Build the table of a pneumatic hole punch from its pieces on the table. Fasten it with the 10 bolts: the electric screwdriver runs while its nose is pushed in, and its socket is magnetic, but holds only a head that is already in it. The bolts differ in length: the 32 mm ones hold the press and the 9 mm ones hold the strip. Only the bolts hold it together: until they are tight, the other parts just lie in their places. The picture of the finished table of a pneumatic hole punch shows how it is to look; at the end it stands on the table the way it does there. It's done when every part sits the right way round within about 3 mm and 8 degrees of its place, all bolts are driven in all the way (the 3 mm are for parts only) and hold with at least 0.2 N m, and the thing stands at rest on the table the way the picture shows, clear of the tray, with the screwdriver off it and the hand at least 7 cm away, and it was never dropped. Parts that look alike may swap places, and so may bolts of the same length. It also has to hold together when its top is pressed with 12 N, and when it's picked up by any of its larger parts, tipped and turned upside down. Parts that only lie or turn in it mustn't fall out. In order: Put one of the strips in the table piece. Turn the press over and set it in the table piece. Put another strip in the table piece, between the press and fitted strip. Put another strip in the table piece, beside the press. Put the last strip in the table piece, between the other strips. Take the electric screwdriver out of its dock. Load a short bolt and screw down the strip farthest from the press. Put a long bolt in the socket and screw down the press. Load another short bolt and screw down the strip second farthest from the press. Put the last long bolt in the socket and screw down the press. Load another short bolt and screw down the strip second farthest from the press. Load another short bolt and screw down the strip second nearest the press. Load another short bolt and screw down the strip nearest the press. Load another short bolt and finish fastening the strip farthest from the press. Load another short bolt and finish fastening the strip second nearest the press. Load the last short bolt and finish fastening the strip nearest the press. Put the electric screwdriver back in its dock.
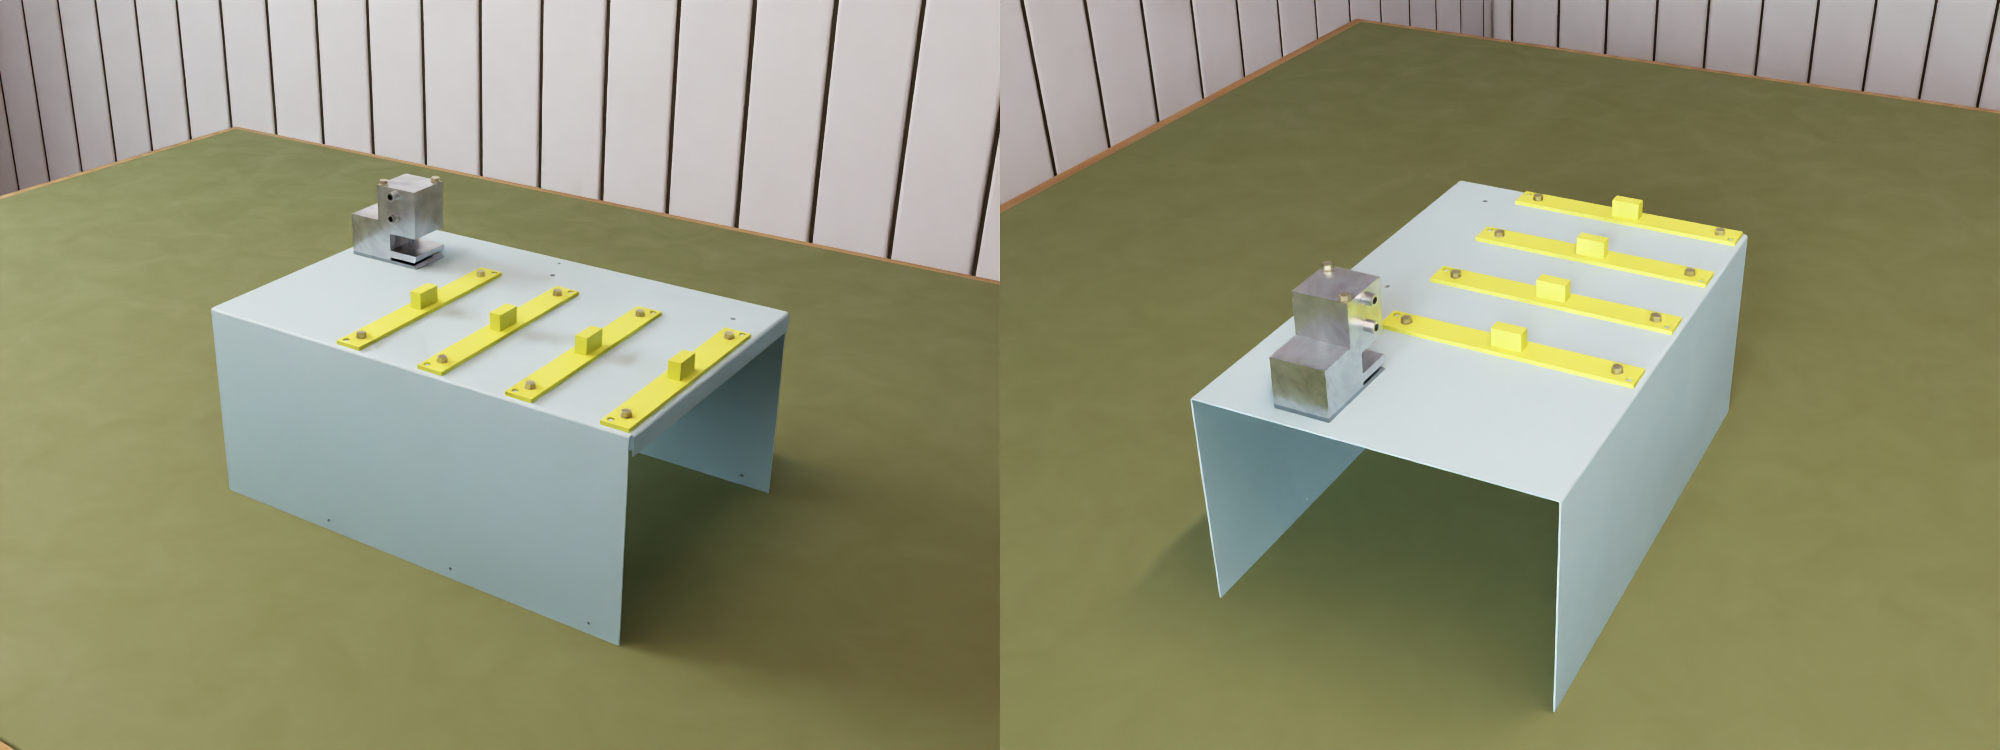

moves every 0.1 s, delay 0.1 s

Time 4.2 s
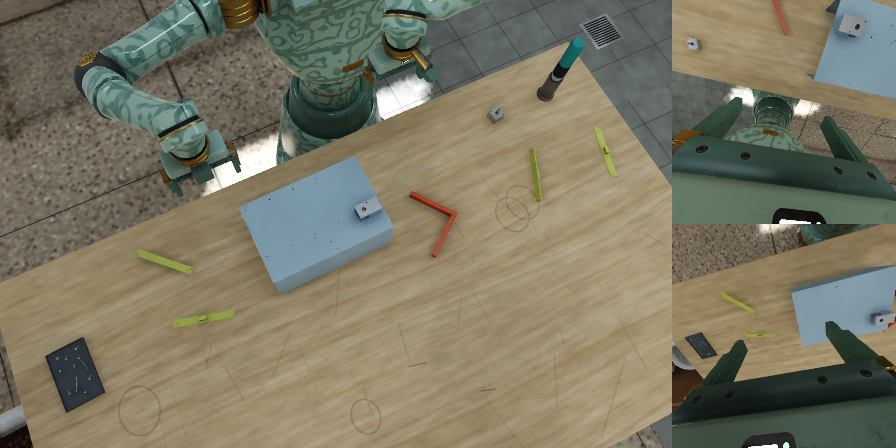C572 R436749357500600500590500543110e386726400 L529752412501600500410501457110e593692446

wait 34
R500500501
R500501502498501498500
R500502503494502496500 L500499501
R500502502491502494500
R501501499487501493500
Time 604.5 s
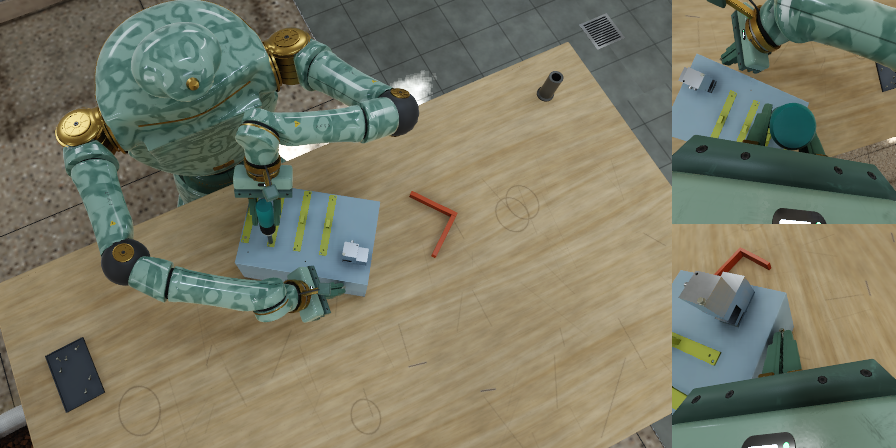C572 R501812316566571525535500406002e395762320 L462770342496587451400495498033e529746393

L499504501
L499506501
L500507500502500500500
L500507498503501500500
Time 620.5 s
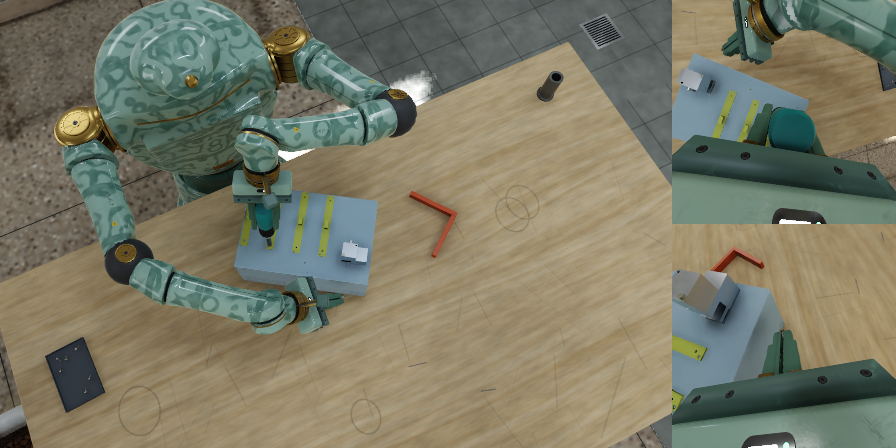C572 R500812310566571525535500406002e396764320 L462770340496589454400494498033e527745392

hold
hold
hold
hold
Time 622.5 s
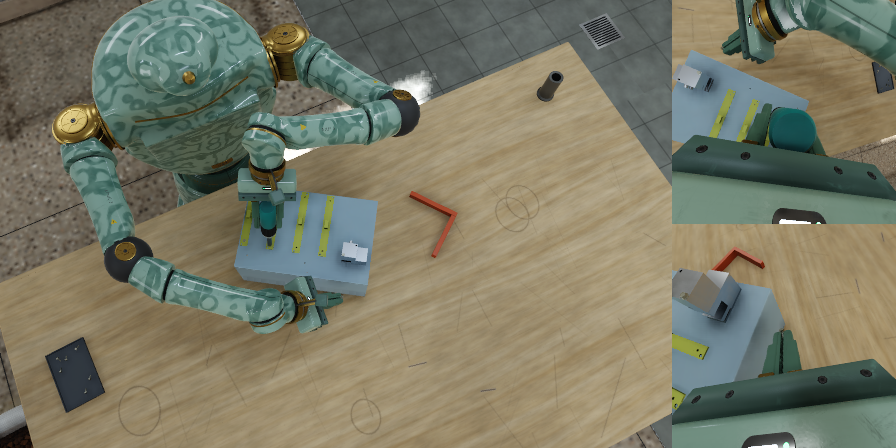C572 R500812310566570525535500406002e396764321 L463772341492587452401490497034e530749394

L505509499
L505507499
L505507499499501504500
hold
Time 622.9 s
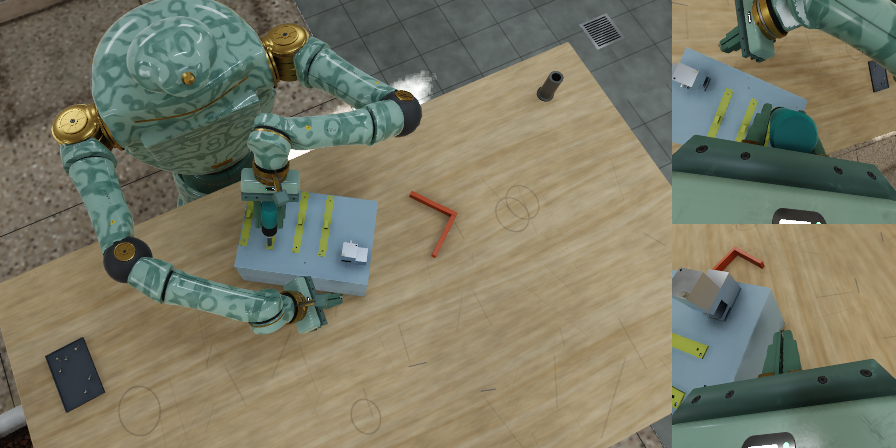C572 R500812310567570525535500406002e396764321 L464772341489587452401486498035e532752395

L505506499
hold
hold
hold
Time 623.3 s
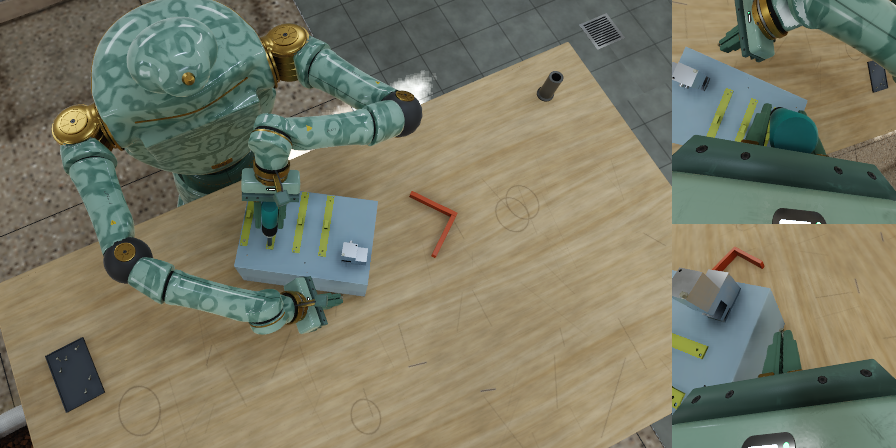C572 R500812310567570525535500406002e396764321 L464772341489587452401486497035e532751395

hold
L504507499
hold
hold
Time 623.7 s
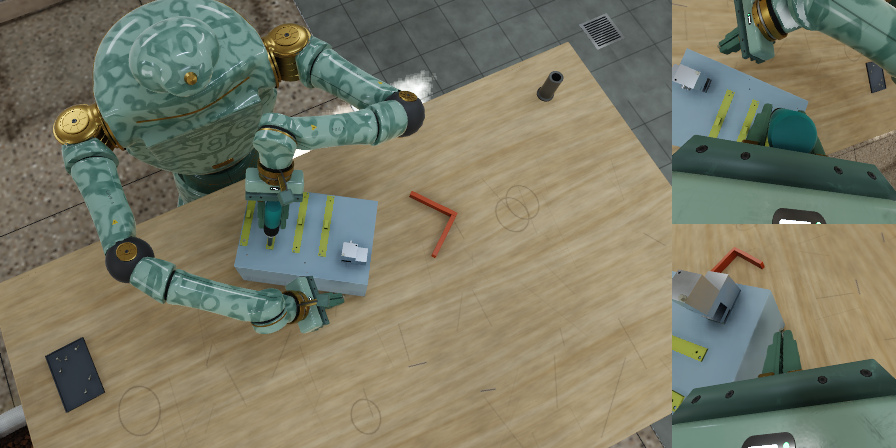C572 R501812310566571525535500406002e397764321 L465772341488586451401485498033e533753396

L501506500501500503500
L503506500501500504500
L503507500501500505500
L503507500501501506500
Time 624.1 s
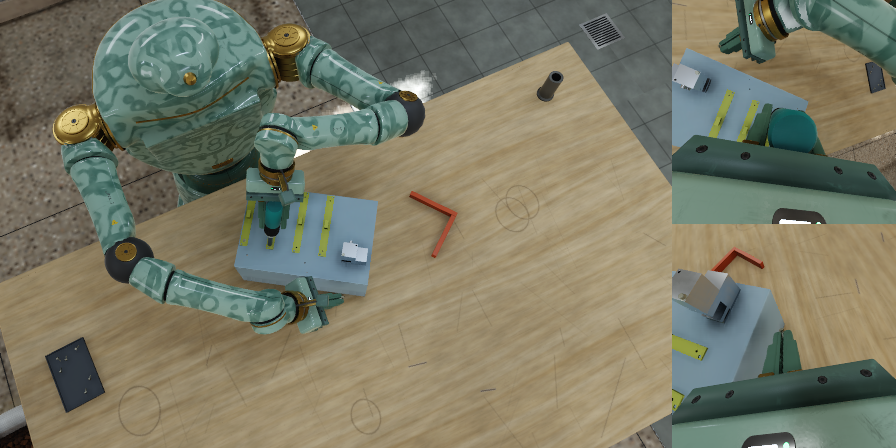C572 R500812310566571525535500406002e396764321 L465772341487586451401485498033e533753396

L505507499501500506500
L505508499501500505500
hold
hold
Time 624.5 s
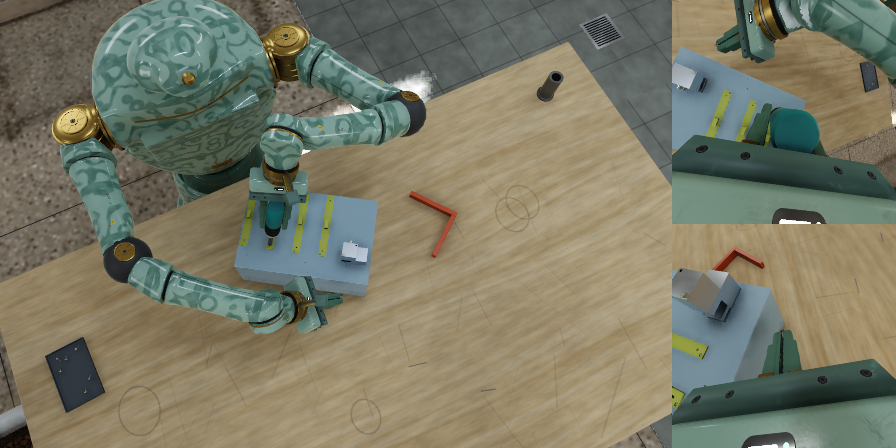C572 R500812310567570525535500406002e396764321 L466773341483585451402481500034e535756397

hold
hold
hold
hold
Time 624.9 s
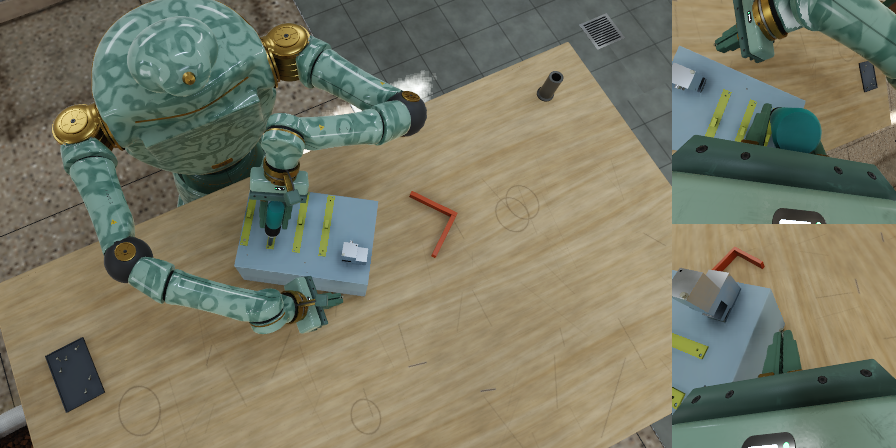C572 R500812310566570525535500406002e396764321 L466773341483585451402480500034e535756398

hold
L505507498501499502500
L505507498
hold
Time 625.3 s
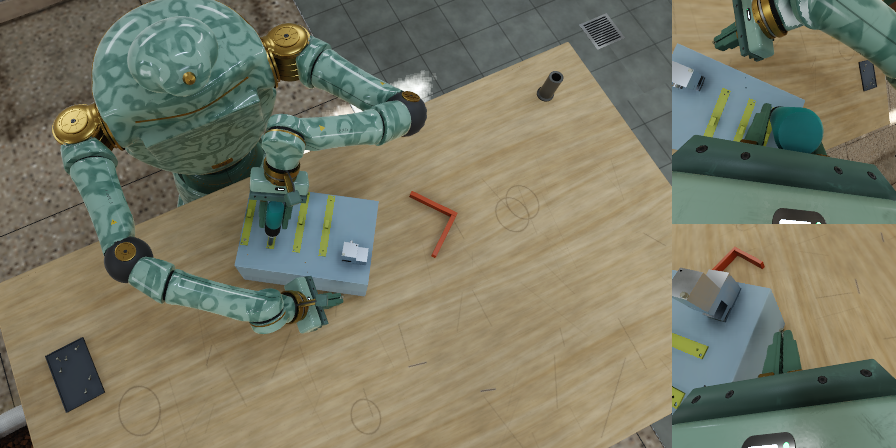C572 R500812310566570525535500406002e396764321 L466773342482586451402479499035e535756398

hold
hold
hold
hold
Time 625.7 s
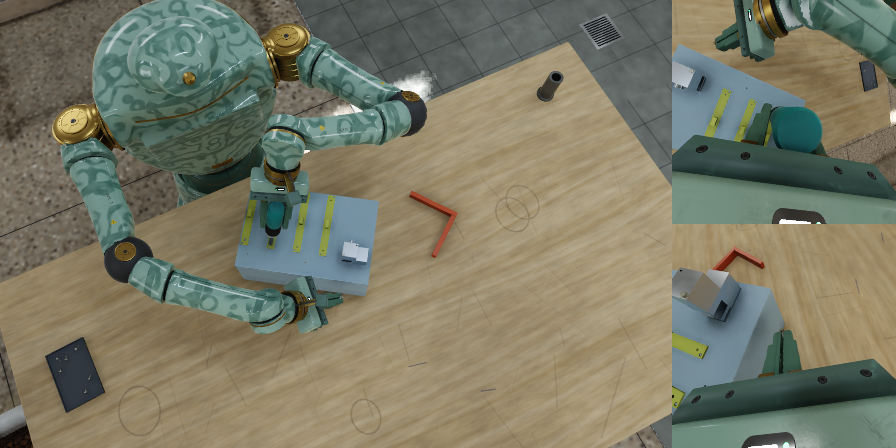C572 R500812310566571525535500406002e396764321 L466773342483586451402480499035e535756398

L505507498500500503500
L506507498
L506507498500499504500
L507507498
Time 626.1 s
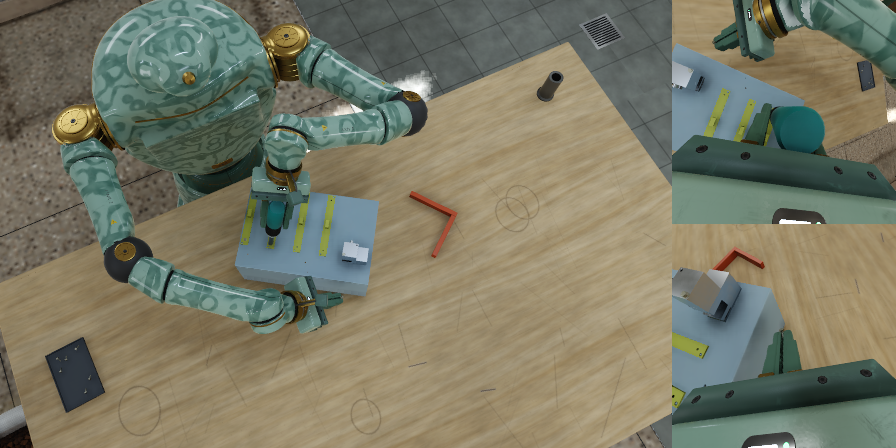C572 R500812310566570525535500406002e396764321 L466773342480585451403477500036e536758398

L508507498501500503500
L508507499
L508509498502499503500
L507508498
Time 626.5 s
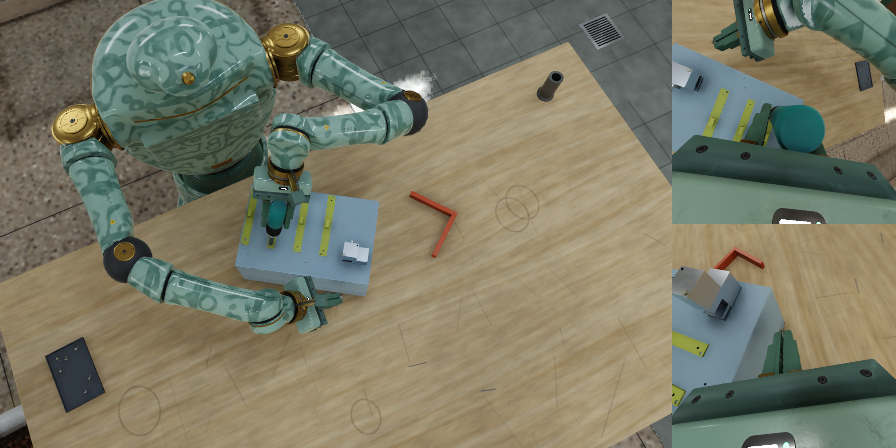C572 R500812310567570525535500406002e396764321 L466773342479585451403476500036e536759399

hold
L507508497
L507507497
hold
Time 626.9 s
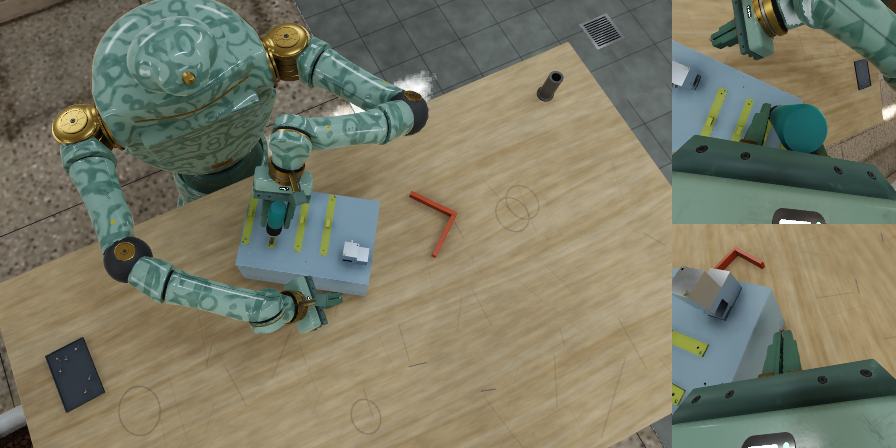C572 R500812310567570525535500406002e396764321 L466773342478585452403475500037e537759399

L508507497
L507506497
hold
hold
